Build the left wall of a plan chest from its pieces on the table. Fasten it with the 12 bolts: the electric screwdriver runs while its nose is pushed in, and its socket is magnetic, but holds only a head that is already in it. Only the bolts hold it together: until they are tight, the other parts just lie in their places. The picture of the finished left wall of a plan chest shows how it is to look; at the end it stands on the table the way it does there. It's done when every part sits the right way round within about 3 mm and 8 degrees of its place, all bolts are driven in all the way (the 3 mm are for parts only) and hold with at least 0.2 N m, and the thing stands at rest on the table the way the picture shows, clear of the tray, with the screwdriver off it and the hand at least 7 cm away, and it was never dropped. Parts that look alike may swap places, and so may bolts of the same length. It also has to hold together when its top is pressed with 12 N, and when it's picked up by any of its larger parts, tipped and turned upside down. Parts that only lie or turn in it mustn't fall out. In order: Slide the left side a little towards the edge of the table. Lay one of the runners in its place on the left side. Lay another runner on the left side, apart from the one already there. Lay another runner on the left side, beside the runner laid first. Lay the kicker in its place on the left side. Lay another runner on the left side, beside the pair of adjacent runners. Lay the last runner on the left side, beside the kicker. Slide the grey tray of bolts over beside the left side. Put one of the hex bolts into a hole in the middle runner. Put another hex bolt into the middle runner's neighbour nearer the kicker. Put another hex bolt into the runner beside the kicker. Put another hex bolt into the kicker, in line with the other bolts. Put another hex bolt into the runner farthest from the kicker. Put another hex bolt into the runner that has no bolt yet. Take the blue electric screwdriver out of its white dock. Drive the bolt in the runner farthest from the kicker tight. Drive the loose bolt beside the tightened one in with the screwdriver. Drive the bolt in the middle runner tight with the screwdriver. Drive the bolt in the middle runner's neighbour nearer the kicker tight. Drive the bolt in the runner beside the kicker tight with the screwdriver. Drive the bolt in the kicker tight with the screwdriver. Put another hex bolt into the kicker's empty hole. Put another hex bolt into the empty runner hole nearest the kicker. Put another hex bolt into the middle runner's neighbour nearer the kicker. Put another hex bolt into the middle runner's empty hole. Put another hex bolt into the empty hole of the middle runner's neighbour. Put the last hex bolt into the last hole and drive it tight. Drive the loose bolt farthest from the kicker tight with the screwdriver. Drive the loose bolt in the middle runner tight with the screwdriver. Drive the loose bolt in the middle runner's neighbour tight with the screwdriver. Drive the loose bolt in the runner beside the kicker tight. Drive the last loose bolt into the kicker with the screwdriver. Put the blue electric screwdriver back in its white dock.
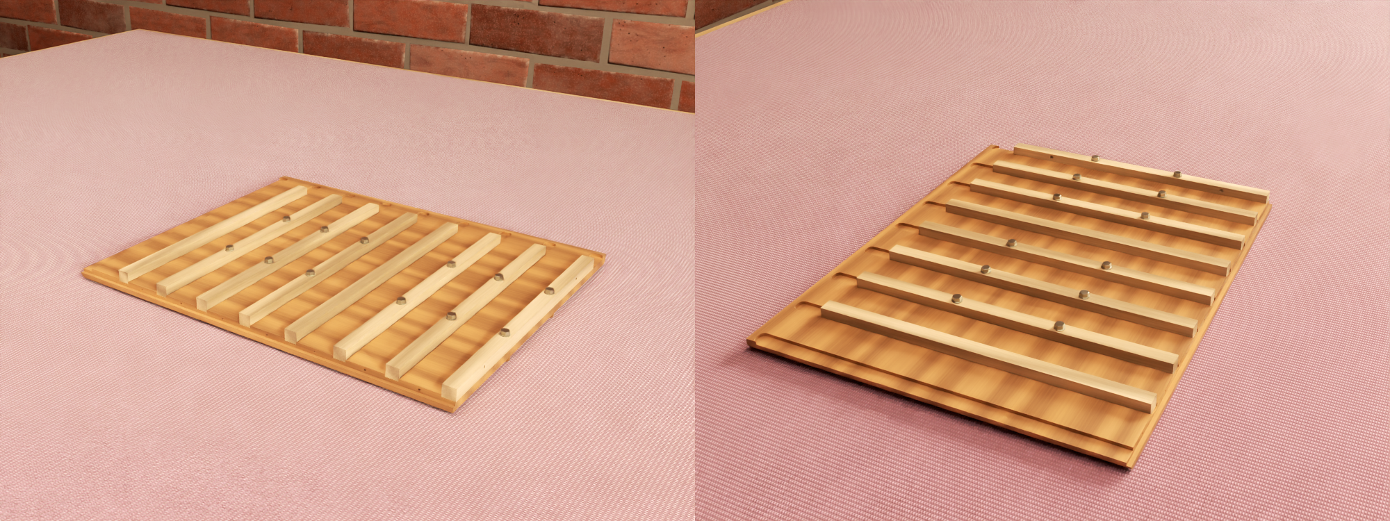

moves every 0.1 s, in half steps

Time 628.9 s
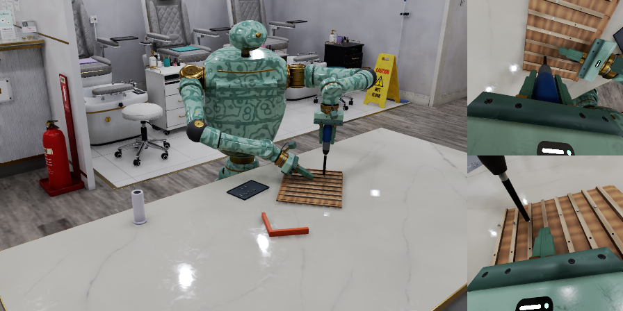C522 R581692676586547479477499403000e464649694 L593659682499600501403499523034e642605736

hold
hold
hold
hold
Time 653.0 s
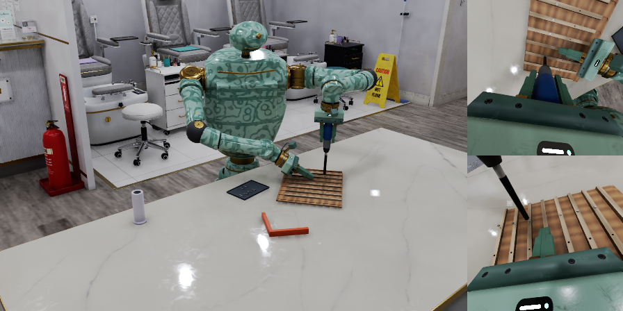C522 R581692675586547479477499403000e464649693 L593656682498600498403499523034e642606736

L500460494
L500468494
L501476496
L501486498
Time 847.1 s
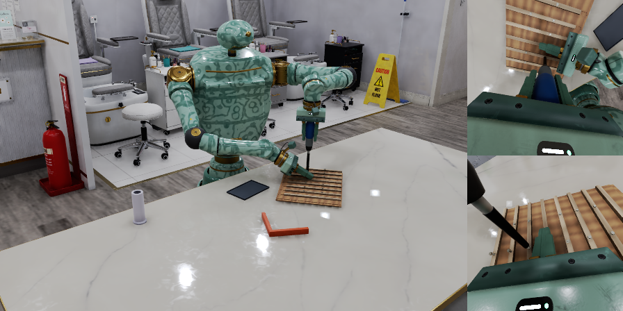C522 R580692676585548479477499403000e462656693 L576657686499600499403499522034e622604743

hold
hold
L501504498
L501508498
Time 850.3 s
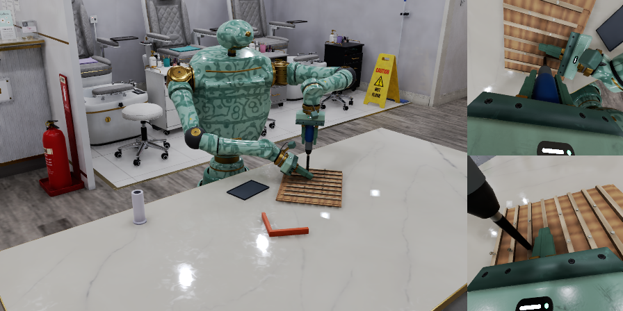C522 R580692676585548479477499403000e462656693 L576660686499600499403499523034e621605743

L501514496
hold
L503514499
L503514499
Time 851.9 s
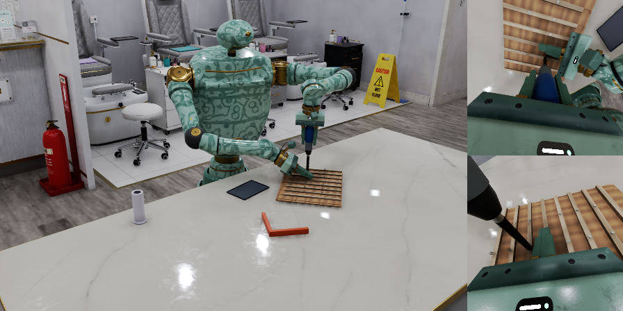C522 R580692676585548479477499403000e462656693 L576661685499600499403500523034e621605743

hold
L503514499
hold
hold
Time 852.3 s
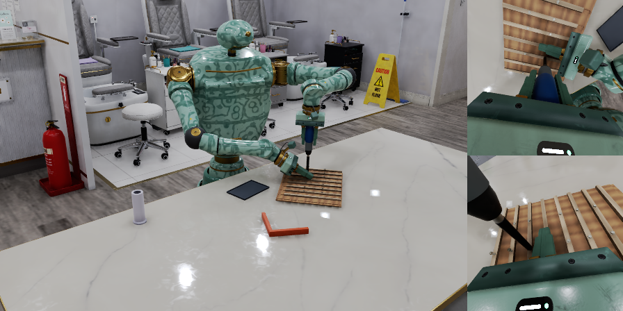C522 R580692676585548479477499403000e462656693 L576661686499600499403499523034e621605743

L501516496
hold
hold
hold
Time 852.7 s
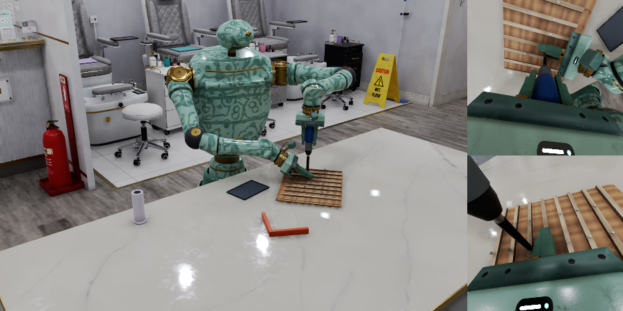C522 R580692676585548479477499403000e462656693 L576661685499600499403500523034e621605743

hold
hold
hold
hold
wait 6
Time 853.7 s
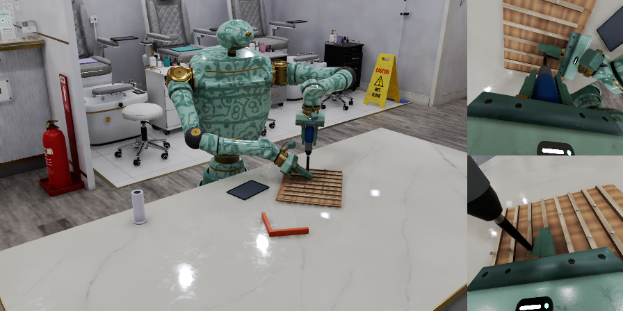C522 R580692676585548479477499403000e462656693 L576661685499600499403500523034e621605743

hold
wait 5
L503508497
L503492497
L502478501
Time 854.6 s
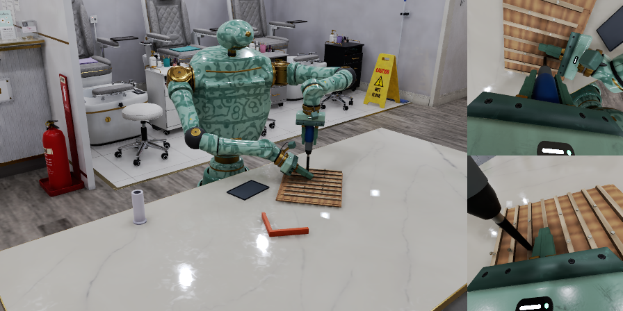C522 R580692676585548480477499403000e462656693 L576660685499600500403499523034e621604743

L503470511
L506470529
L508486547
L509502545
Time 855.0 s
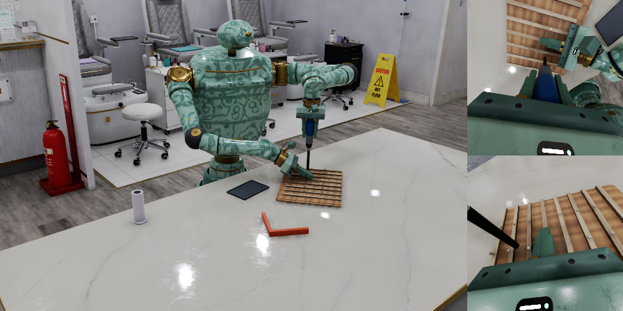C522 R580692676585548479477499403000e462656693 L577655691499600498403500523034e624602748

L508510528
L505510512
hold
hold
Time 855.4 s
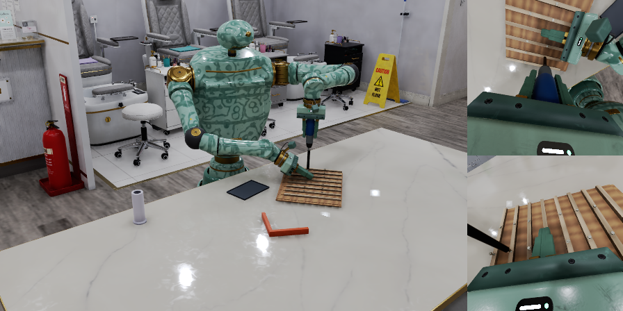C522 R580692676585548480477499403000e462656693 L578657695499600498403500523034e626603751

L501500498
hold
hold
hold
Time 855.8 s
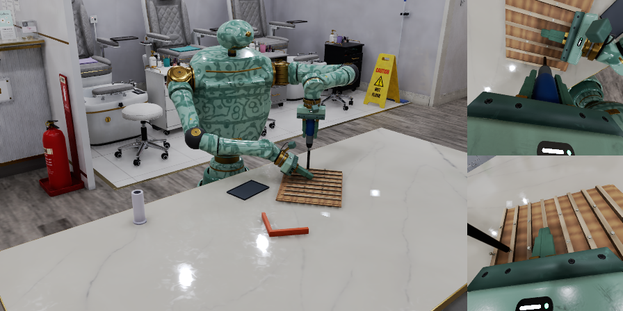C522 R580692676585548479477499403000e462656693 L578657695499600498403500523034e626603751

hold
hold
hold
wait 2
L500502500
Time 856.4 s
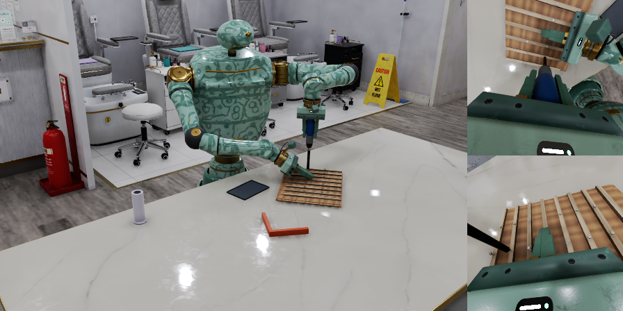C522 R580692676585548479477499403000e462656693 L578657695499600498403500523034e626603751

L502504501
L503508499
L501512498
L500516500
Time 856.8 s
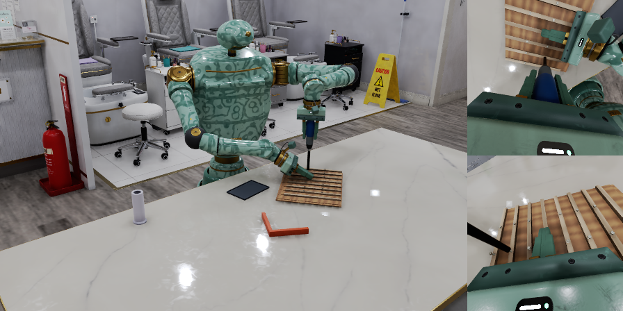C522 R580692676585548479477499403000e462656693 L578659695499600498403500523034e626603751

L500516500
hold
L503510499
L503512499
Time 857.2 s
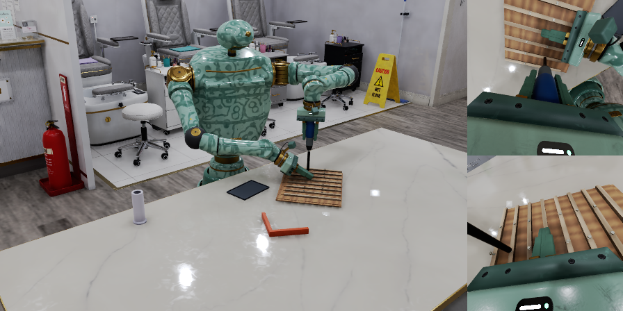C522 R580692676585548479477499403000e462656693 L578660695499600498403499523034e626604751

hold
L500514500
hold
hold
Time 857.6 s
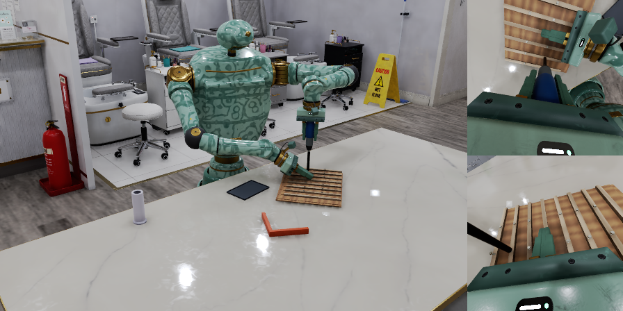C522 R580692676585548479477499403000e462656693 L578660695499600498403500523034e626604751

hold
L502514501
L502516501
hold
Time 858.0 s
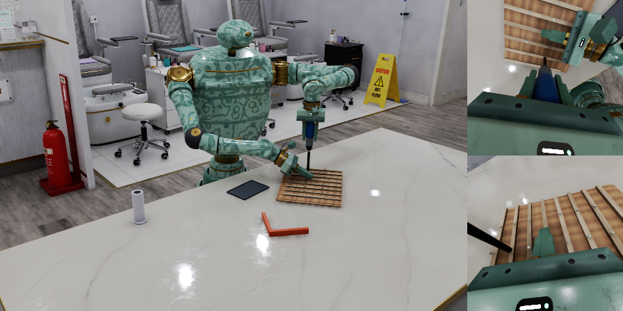C522 R580692676585548479477499403000e462656693 L578660695499600498403500523034e626604751

hold
hold
hold
hold
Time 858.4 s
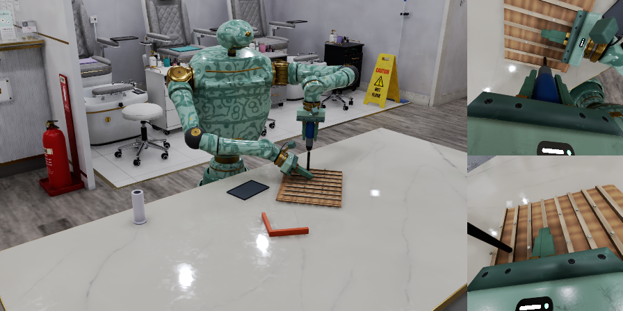C522 R580692676585548479477499403000e462656693 L578660695499600498403500523034e626604751

hold
hold
hold
L503514499
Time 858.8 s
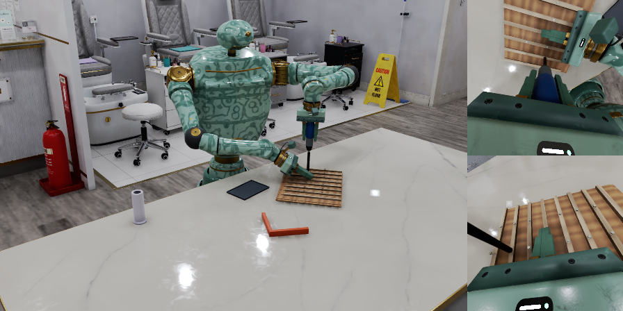C522 R580692676585548479477499403000e462656693 L578660695499600498403500523034e626604751

L503516499
hold
hold
hold
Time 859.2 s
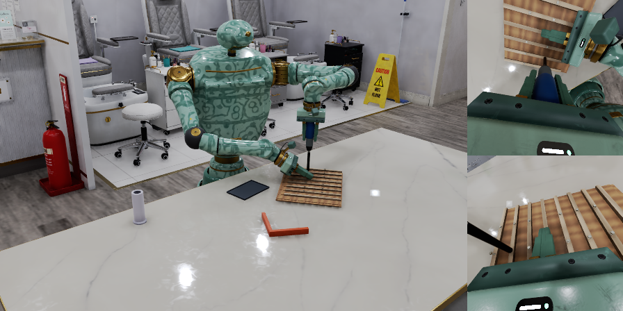C522 R580692676585548479477499403000e462656693 L578660695499600498403500523034e626605751

hold
hold
hold
hold
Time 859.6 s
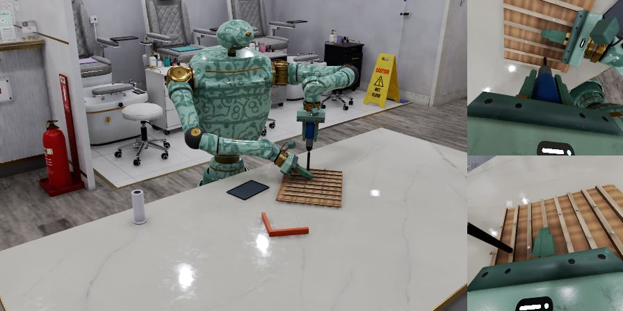C522 R580692676585548479477499403000e462656693 L578660695499600498403500523034e626605751

hold
hold
L502514501
hold
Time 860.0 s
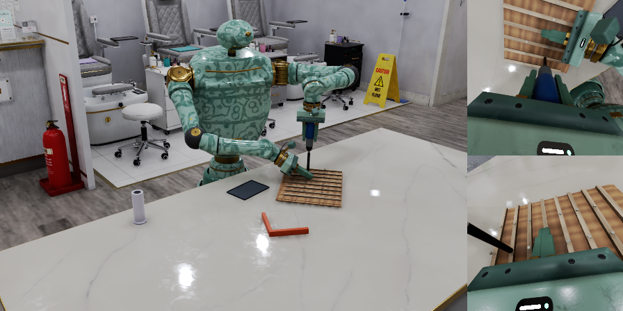C522 R580692676585548479477499403000e462656693 L578661695499600498403500523034e626605751

L500516500
hold
hold
L503514499
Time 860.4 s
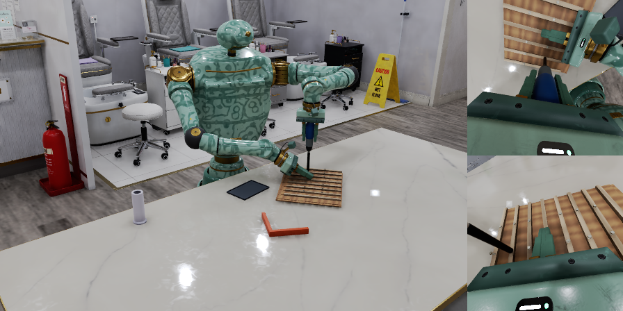C522 R580692676585548479477499403000e462656693 L578661695500600498403500523034e626605751

hold
hold
L502516501
hold
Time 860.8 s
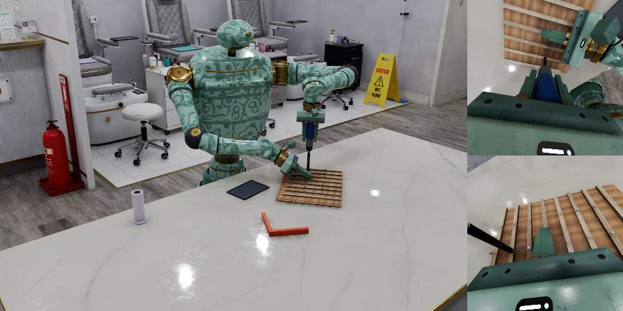C522 R580692676585548479477499403000e462656693 L578661695499600498403500523034e626605751

hold
hold
hold
hold
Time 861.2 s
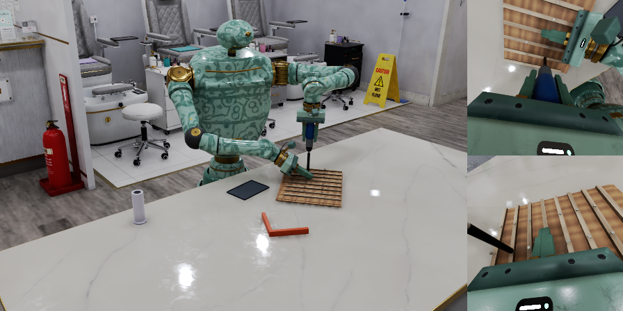C522 R580692676585548479477499403000e462656693 L578661695499600498403500523034e626605751

hold
hold
hold
hold
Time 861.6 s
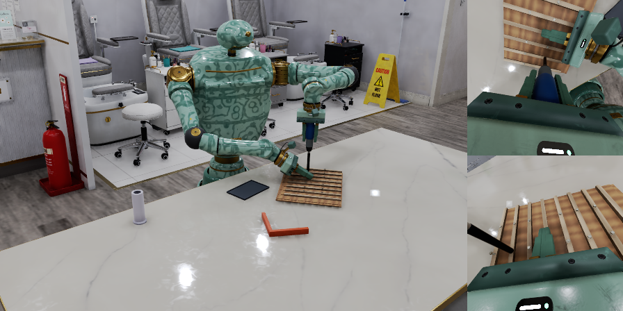C522 R580692676585548479477499403000e462656693 L578661695499600498402500522034e626605751

hold
L500516500
hold
hold
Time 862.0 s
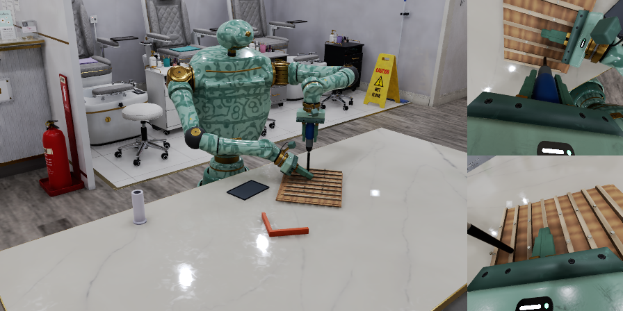C522 R580692676585548479477499403000e462656693 L578661695500600498403500523034e626605751

L503516499
hold
hold
hold
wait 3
